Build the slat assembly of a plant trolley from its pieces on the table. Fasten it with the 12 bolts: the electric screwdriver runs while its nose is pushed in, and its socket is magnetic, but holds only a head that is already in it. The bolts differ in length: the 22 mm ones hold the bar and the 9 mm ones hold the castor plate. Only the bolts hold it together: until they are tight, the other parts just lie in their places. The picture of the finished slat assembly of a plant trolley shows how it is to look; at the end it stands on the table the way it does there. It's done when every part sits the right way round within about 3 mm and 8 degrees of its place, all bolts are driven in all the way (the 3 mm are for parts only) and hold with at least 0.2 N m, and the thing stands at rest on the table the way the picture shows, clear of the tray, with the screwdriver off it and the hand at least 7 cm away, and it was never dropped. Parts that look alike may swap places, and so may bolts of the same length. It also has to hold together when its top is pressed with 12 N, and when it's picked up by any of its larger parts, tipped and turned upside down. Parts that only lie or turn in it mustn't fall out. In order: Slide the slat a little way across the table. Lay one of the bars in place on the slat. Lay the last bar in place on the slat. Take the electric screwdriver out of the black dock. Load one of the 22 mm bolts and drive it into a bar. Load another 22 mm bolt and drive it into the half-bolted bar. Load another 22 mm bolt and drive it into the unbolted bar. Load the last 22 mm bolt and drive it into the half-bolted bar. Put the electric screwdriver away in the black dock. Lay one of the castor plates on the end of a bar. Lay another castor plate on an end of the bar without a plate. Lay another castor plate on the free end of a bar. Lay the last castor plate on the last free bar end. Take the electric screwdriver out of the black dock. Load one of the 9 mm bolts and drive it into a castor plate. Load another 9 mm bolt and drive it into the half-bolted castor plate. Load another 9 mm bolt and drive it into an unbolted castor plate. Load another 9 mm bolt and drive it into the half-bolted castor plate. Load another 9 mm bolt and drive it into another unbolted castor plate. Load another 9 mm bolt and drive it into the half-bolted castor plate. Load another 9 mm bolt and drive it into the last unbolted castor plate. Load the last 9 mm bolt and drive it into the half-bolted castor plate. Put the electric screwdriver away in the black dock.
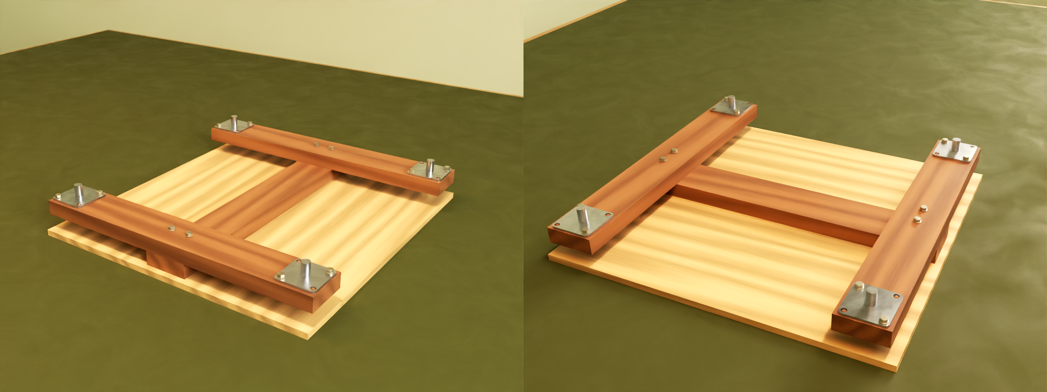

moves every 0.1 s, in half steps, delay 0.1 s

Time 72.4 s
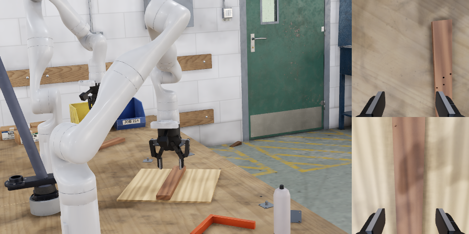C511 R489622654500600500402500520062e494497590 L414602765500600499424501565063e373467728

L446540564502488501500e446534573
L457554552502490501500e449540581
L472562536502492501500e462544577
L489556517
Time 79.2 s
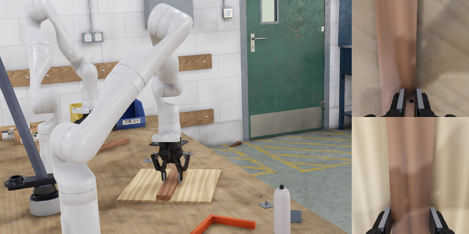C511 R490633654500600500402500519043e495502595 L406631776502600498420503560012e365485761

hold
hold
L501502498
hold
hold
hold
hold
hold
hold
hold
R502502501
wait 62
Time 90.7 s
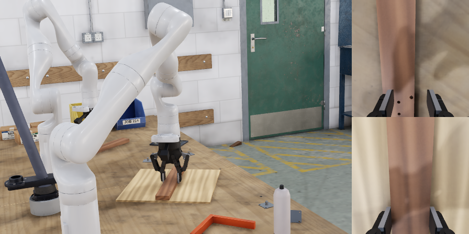C511 R488633653500600500402500519043e495501594 L406628776502600499420502560053e364484759

R473502472 L514460486501500503500
R471502471 L517468485501500503500
R473502472 L513480490
R474502474 L504492495
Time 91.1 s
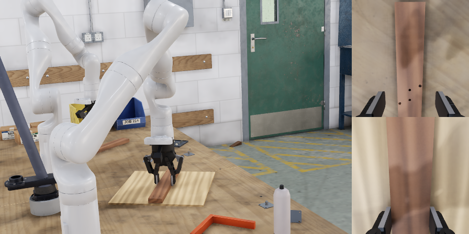C511 R482633647501600501402501519043e492497592 L410619773501600500420501560062e365478751

R480502481 L501498498
hold
hold
R497502497
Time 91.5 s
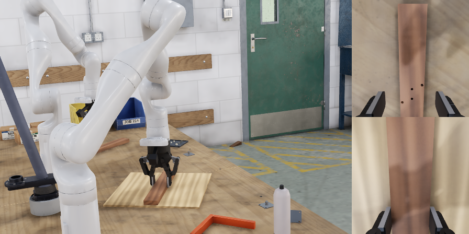C511 R480633645501600501402501519043e491496592 L410619772501600499420501560062e365478751

hold
hold
hold
hold
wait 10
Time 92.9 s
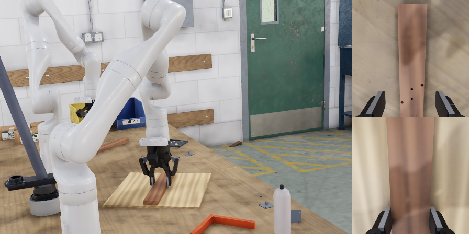C511 R480633644501600500402501519043e491496592 L410619772501600499420501560062e365478751

R498502499500500500519
L500512500
L500530500
L498544499
L498546499502502501500
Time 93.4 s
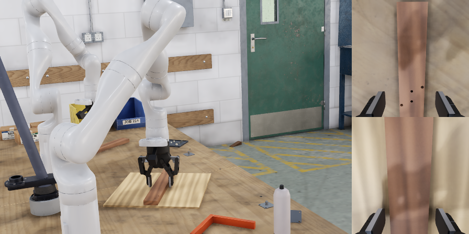C511 R480633644500600500402500519063e491496592 L410622772501600499420501560062e366480753

R501494503 L500542500
R502486501 L500532500
R502474501 L499526502
R500466500 L498522499
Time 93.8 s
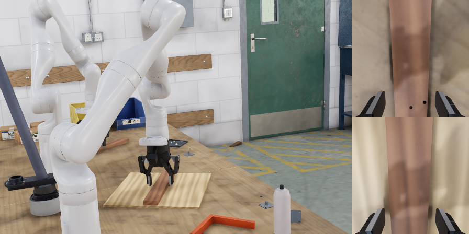C511 R480632644501600500402501519063e491495591 L409631773500600499421501561062e370484760

R500474500 L501514498
R500490500 L500504500
R501500498
L500500500500498500460
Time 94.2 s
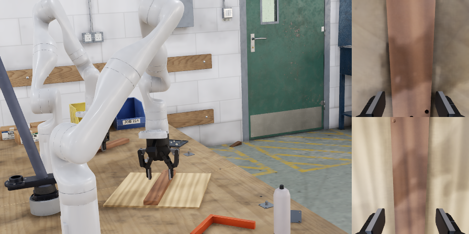C511 R480627644501600500402501519063e490493588 L409635772500600500421501561062e373486763

L500500500500498500460
L500500500500500500460
L500500500500502500460
L500500500500500500490
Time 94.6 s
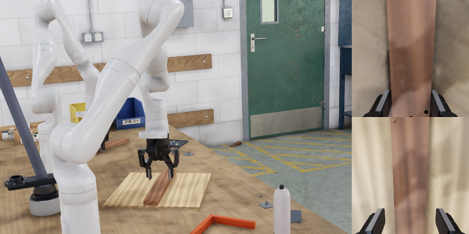C511 R480627644501600500402501519063e490493588 L409634773500600500420500560044e373486762

L500500500500500500490
L500500500500500500490
hold
hold
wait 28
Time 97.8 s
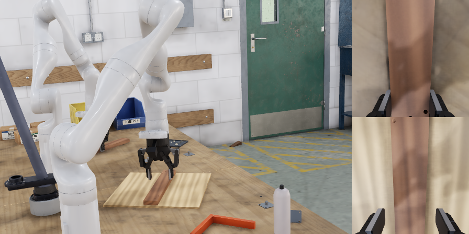C511 R480627644501600500402501519063e490493588 L409634772500600500420500561043e373486762

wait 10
R500498500 L500498500
R500482500500502500500 L500482500
R502460501502504501500 L502458501
R504442500506518502500 L506432496498496499500
R507438494510534506500 L511418485494490498500
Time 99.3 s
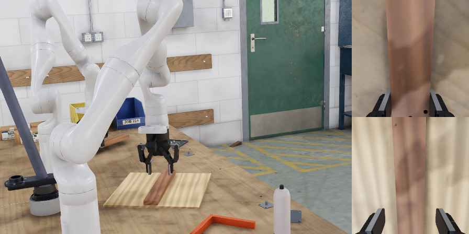C511 R480619644500600502403500525063e488489584 L410626772500600499420500560043e368481756

R510450491514544508500 L524418469488478497500e455476451
R508468490515548511500 L536426454480468496500
R508480490514550512500 L545444443476460496500
R510482491515552515500 L552462437472454495500
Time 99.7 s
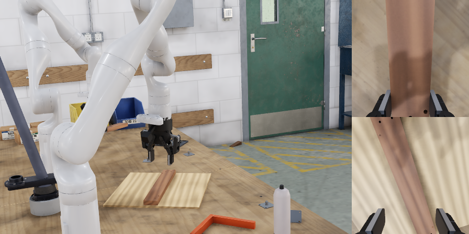C511 R482611642496599513418489556063e486481572 L417610763504599489409508540043e363476747

R510484491515552517500e492480456 L554474431470454499500
R510484491515550517500 L554478431470454500500
R510484491514550519500 L554482431469454502500
R510486491513548521500 L553482433468454504500
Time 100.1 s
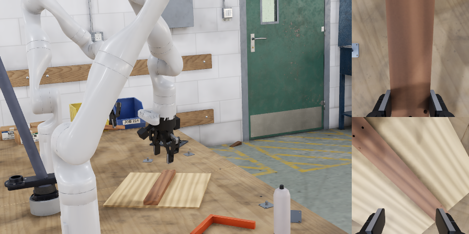C511 R484607641491596526447473581063e484478562 L428605748510595470401512504043e367477748

R510486491512548522500 L553480433466456508500
R508486490512548524500 L553480433466456510500
R508484490511546526500 L555480434467458512500
R509484493511546526500 L555482434467460512500
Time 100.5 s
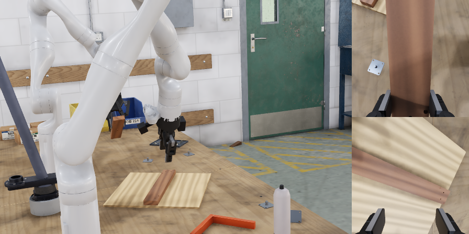C511 R486604639487592538485460590063e486477552 L440600734516586452405501470043e372479753

R510486491510546528500 L553482433466460514500
R508488490509544530500 L552482431465460516500
R509486489509544532500 L552480431464462520500
R508486490510542532500 L552478433463464522500
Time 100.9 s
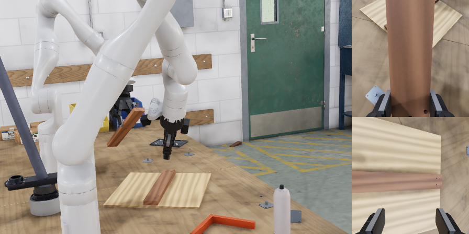C511 R489601636483585549525455586063e489478542 L452596720521574437418478447043e379482758

R510484491510542534500 L553478433465466522500
R508486490509540536500 L553480433464468524500
R509484493509540536500 L552480433461470525500
R510486491506538537500e523522453 L552480433461472525500
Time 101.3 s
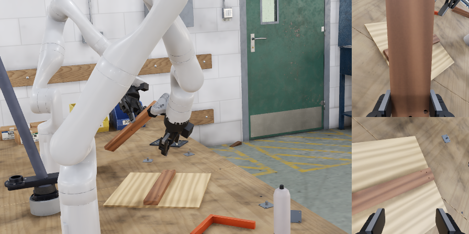C511 R491597634479577560561462569063e495482530 L463592706525560424439449439043e388487764

R510486491506536539500 L552480433463474528500
R510486491507536542500 L551480434462474530500
R508484492507536542500 L553480435461476532500
R508484490507534542500 L552480433459478531500
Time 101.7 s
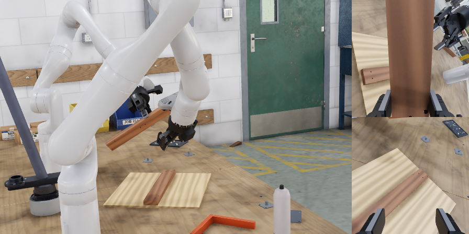C511 R493594632476568570586482548063e499487521 L475587691529543414465422449043e400494770

R508484490506532544500e517526459 L552480433459482531500
R510486491505532545500 L553480435460484533500
R510486491505530545500 L554480438460486535500
R511486489505528545500 L553480435460488535500
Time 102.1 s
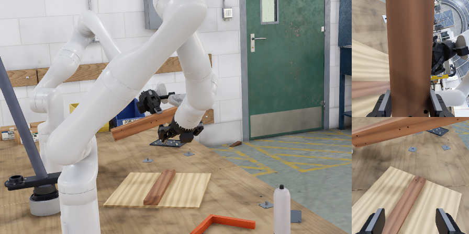C511 R495591630473558577596507528063e501491514 L485584679531526408489406469043e410503774

R508484490503526546500 L552480433460490535500
R508484490502526548500 L552480431460492535500
R510484491504524549500 L548484427466496531500
R510486491504522549500 L543488422473498524500
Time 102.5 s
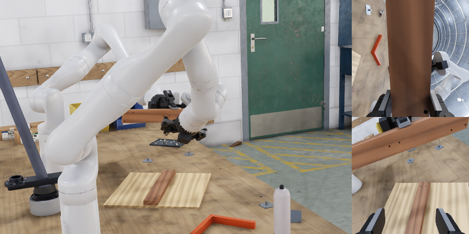C511 R497588628471546584591541508063e504495508 L496580665532507405516401498043e426517777

R510484491503520551500 L533494431484498513500
R511484489503520551500 L521498448493498506500
R510484491503518551500 L510500470
R508486490502516553500
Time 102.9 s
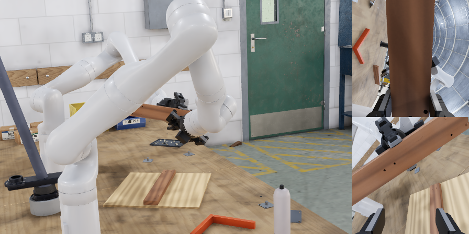C511 R499585626469533589569572497063e506501503 L502578652532500405525403508043e439526774

R510484491500514552500
R510484491500512552500
R508484490502510553500
R508486490502510553500
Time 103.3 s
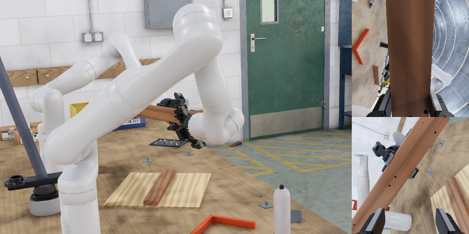C511 R501581623468518593531595492063e510507500 L502579651532500405525403508043e440527773

R508486490502508553500
R509484493501504555500
R504484506500502552500
R494486526502502548500
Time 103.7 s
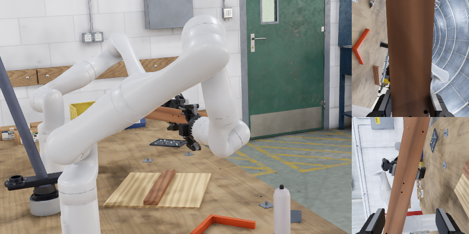C511 R503578622468506594495600492063e513511499 L502579651532500405525403508043e440527773

R489490537502502533500
R488496539
R491498527
R495500511500500500500
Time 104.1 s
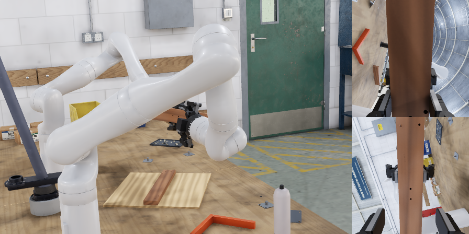C511 R501577629468500595476597492063e518516504 L502579651532500405525403508043e440527773

hold
hold
hold
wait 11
R495500511
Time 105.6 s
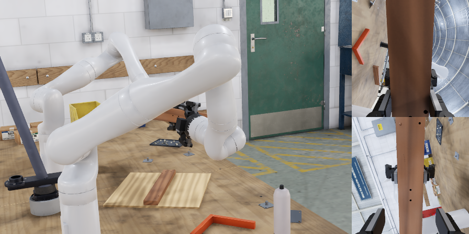C511 R501577630468500595476597492063e518516505 L502579651532500405525403508043e440527773

R491502527502500501500
R486502540
R487502542503502499500
R486500540
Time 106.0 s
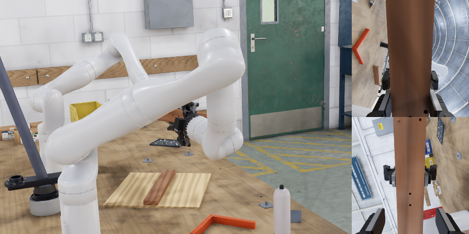C511 R499577635468499595475597493063e521518508 L502579651532500405525403508043e440527773

R489500532
R490498529
R492500525
R493500517
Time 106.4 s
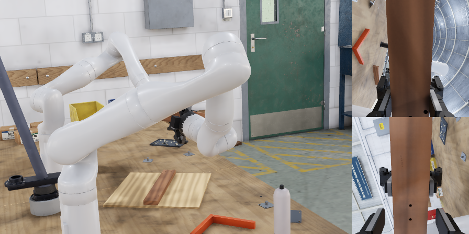C511 R496577643468498595476597494063e525521514 L502579651532500405525403508043e440527773

hold
hold
R501500498500500500460
R501500498500500500460
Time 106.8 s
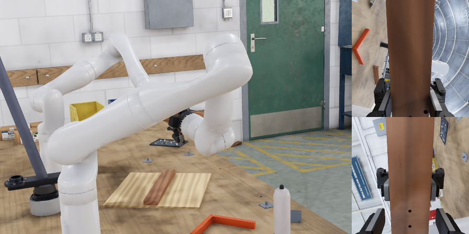C511 R496577645468498595476597494063e525521515 L502579651532500405525403508043e440527773

R502500501500500500460
R500500500500500500490
R500500500500500500490
R500500500500500500490
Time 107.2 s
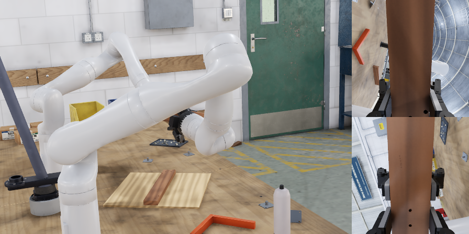C511 R496577645468498595476597494043e525521515 L502579651532500405525403508043e440527773

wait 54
L501500498500500500519
hold
hold
hold
L499500502
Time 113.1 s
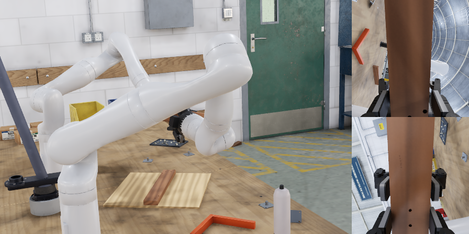C511 R496577645468498595476597494043e525521515 L502579651532500405524403508062e440527773

hold
hold
hold
hold
L499500508
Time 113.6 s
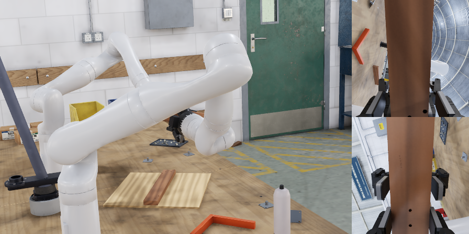C511 R496577645468498595476597494043e525521515 L502579651532500405525403508062e440526773

L495500517
L492502529
L487502538
L483500551
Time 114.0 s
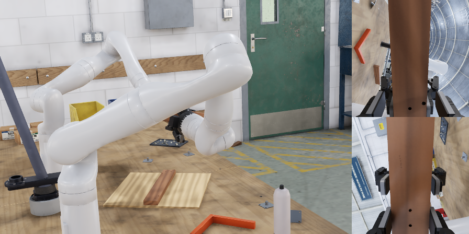C511 R496577645468498595476597494043e525521515 L500579657533500405525403508062e435525775

L481500553
R503500493 L488500534
R504502484
R501508483490500498500
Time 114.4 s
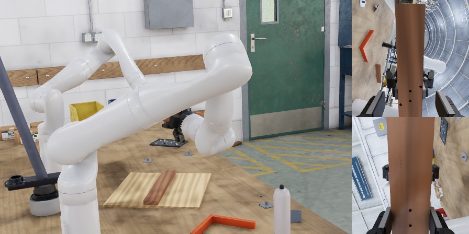C511 R496577643469498595476597494043e525521514 L498579664533500405525403508062e430523778

R491518490477500497500
R486528492464500494500
R480536490456500492500
R479540487450502490500
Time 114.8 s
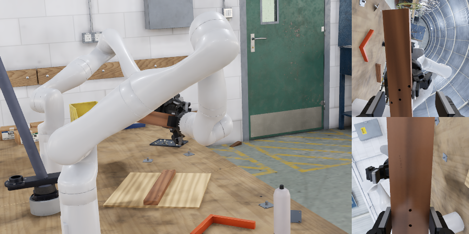C511 R494582641469517593479595475043e518509516 L498579664532500405524403508062e430523778

R477542486450502490500 L500500500
R481540488452504491500e401396583
R481538488454504492500e395406597
R482532491458504491500e397424592
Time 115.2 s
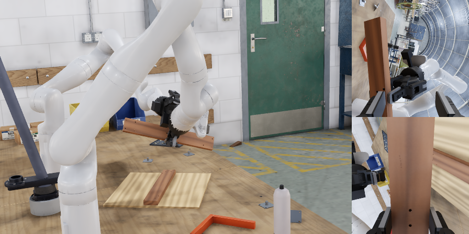C511 R490591638473551582483581444043e500486530 L498579664532500405525403508062e431523778

R487528490463504491500e410444577
R487526490464502492500e418458568
R487524490467502491500e427468561
R489522491471502492500e434476555
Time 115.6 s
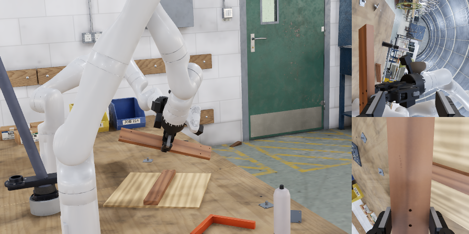C511 R486597636479575563485562423043e478472550 L498579664532500405525403508062e431523778

R489522491473504493500
R490520492473504493500e446488547
R490520494473502493500
R490520494473502493500e450494549
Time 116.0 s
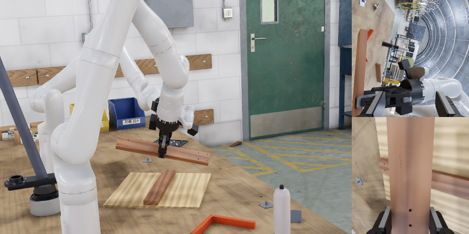C511 R484602634484586548485546412043e467470560 L498579664532500405525403508062e431523778

R488522493473504493500
R488520493473504491500e451500551
R489522491473504491500e449504557
R489524491471504490500
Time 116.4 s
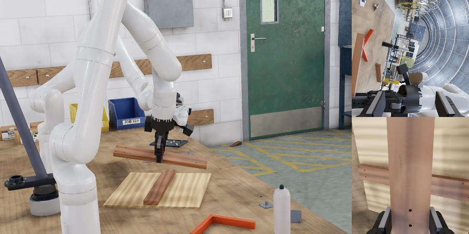C511 R482605633489594533485531406043e460469568 L498579664532500405525403508062e431523778

R489526491469504492500e449514566
R485536489467504491500
R483552489465504490500
R487562490470504490500
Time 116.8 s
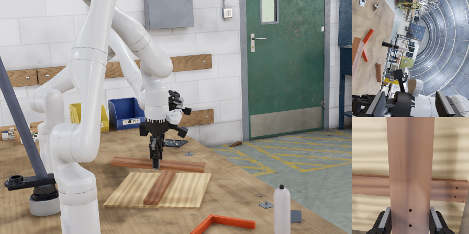C511 R479613631497600509482508402043e448474586 L498579664532500405524403508062e431523778

R492556492482502492500
R497538497
hold
R499504497
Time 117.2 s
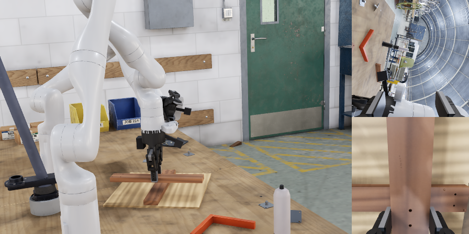C511 R478622630500600501481501402043e446479596 L498579664532500405525403508062e431523778

hold
hold
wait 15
R499500493
R496502479
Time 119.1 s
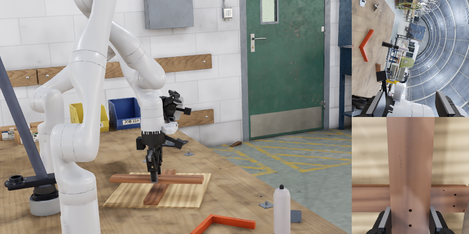C511 R478622630500600501481501402043e447479595 L498579664532500405525403508062e431523778

R492504462
R490504451
R490506446
R488508445
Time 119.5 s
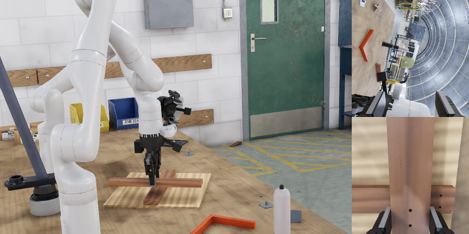C511 R476623621500600501481501402043e447476591 L498579664532500405524403508062e430523778

R489512454
R492516471
R499516487
R500516494497500501500
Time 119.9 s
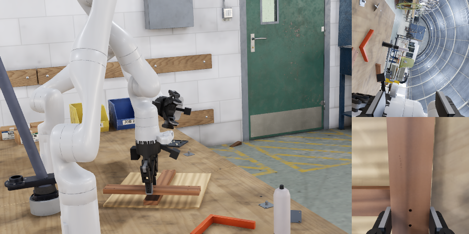C511 R474625613500600501481501402043e449475589 L498579664532500405525403508062e430523778

R500512500
R500508500
R500506500
hold
